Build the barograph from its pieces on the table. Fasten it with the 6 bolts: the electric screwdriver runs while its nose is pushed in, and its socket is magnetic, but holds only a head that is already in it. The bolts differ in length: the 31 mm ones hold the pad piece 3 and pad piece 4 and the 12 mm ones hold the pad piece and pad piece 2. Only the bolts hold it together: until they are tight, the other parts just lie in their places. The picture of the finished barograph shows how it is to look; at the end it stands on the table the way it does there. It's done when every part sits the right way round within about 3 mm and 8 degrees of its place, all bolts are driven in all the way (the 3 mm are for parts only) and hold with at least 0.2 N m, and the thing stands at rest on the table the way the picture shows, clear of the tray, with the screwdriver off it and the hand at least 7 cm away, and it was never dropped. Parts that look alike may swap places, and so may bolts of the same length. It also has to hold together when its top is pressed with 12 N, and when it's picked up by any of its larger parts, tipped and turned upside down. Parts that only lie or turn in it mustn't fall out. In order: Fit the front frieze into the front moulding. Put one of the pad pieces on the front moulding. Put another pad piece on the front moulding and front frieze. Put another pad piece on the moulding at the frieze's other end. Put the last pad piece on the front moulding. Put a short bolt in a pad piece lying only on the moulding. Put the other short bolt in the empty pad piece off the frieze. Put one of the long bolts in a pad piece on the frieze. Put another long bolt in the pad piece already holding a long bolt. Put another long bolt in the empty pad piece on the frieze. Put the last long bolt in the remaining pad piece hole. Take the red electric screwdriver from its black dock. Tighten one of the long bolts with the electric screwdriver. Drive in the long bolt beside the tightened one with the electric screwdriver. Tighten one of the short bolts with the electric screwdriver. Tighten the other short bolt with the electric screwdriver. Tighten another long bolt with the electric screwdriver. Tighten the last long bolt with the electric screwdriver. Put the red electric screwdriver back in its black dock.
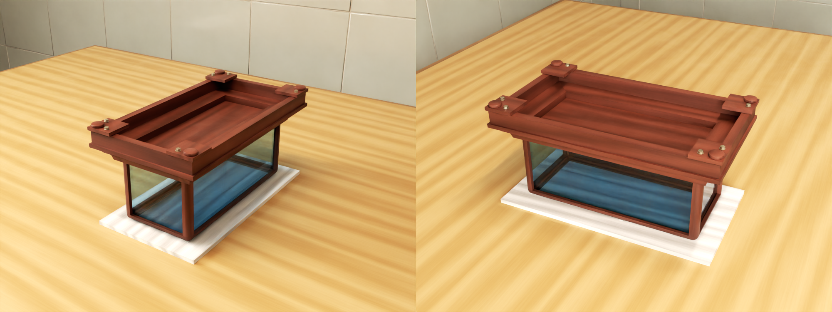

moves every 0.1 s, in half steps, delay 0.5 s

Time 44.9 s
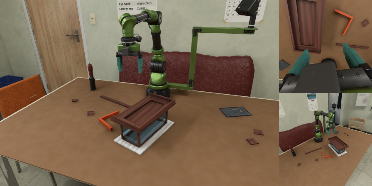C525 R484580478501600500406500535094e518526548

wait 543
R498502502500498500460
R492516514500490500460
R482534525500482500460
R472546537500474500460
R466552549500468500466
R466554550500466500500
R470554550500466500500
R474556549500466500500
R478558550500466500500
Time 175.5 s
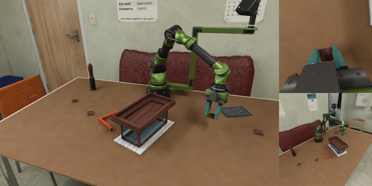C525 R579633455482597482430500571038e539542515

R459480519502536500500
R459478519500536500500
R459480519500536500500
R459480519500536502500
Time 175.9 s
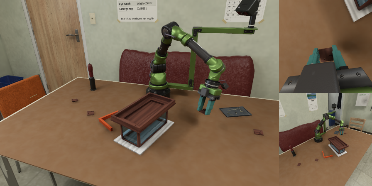C525 R569628460478597488452500588038e536538520

R459480519500536502500
R459480519500536500500
R459480521502536500500
R459478521502536500500
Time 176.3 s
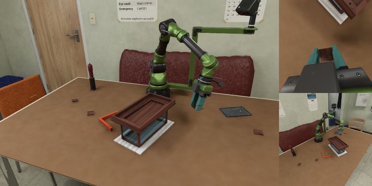C525 R560624464476597495478500598038e533534525

R461478521500536500500
R461478519500536500500
R461478519500536500500
R461480521500536500500
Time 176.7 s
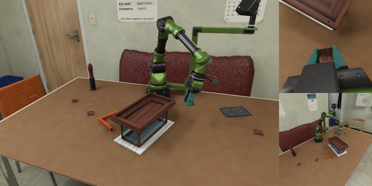C525 R550619469475597503510500600038e530531530

R459480521500536502500
R461484521502534502500
R470502515502526500500
R481524507500516500500
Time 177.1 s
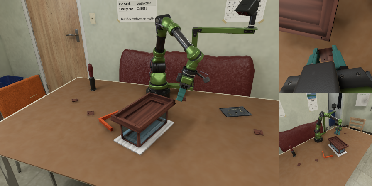C525 R541614473477597510537500593038e528529535

R490532504500508500500
R498528502
R500516500
hold
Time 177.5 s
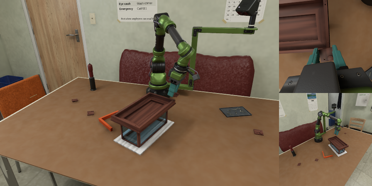C525 R533611477480597516558499581038e526528539

hold
hold
hold
hold
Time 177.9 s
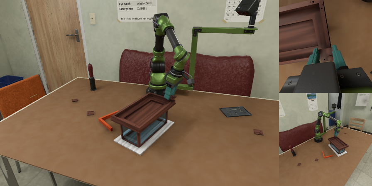C525 R532617478480597517561499579038e526528537

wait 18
R500504500
R498508498498500500500
R498508498
hold
hold
R500500500
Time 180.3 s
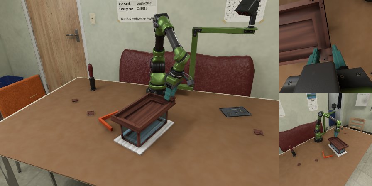C525 R532617478480597516561499579038e526529537

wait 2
R500504500
R500508500
hold
R500504500
hold
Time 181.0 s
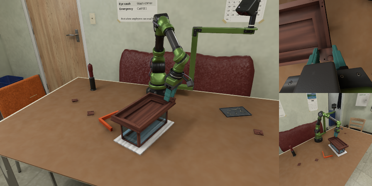C525 R531618477480597516561500579038e526529536

hold
hold
R500504500500500500515
R500504500500500500514
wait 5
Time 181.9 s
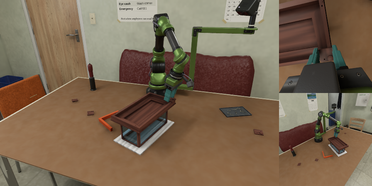C525 R531619477480597516561500579038e526529536

hold
hold
hold
hold
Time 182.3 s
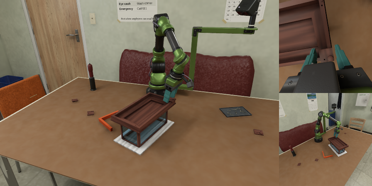C525 R531619477480597516561500579052e526529536

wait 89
R500492500
R502480498500500500505
R517474495498498498500
R541476491495496495500
R566492483490496492500
R585510477488494488505
R595522474487492486497
R598526469487492486500
R600528469487492486500
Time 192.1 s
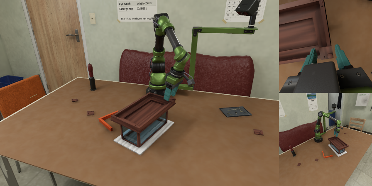C525 R536615476482597514560500580052e527528538

R600528469487492484507
R601526473487492484500
R601526476487490484500
R601524476489490482500
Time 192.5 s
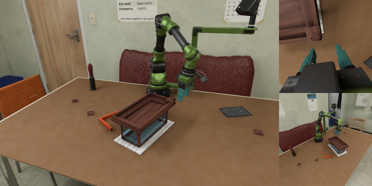C525 R556618471491599504556502583057e530530533

R599522473489492482500
R599522475489492482500
R600522477491492481500
R599522475491492481500
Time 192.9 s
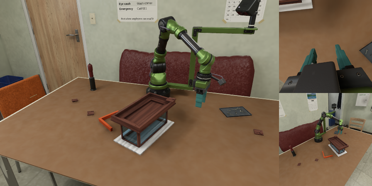C525 R575624466500600496552503586054e535534525

R597522473491492481500
R595522474493492481500e528544461
R597524475493492481500
R599522475493492481500
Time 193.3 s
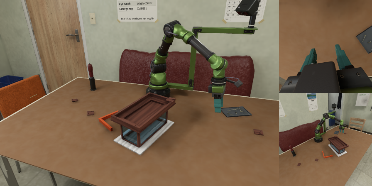C525 R600629460516598489546503589054e542540518

R604520478495492481500
R590526478495492483500
R570536480495494485500
R544540482498496490500
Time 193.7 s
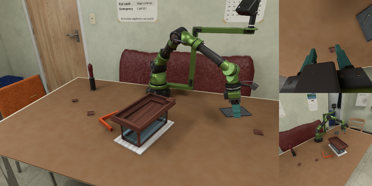C525 R619634456528595485541502591054e550550510

R519540491499498496500
R503530495
hold
hold
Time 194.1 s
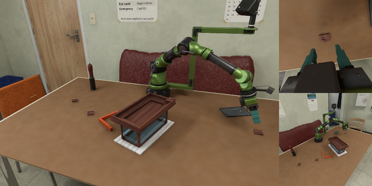C525 R641640451542589484536500593054e559562504

hold
R500500500
hold
hold
